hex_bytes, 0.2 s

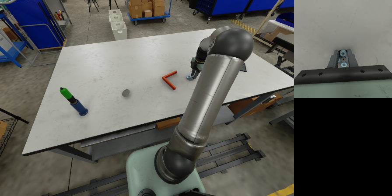R 338 529 601, 2 100 2, 24 1 -97, 23. Base. Camera 548, 0 80 60, 100 0 0

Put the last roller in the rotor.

8037FF7A7800800800CAA800800800
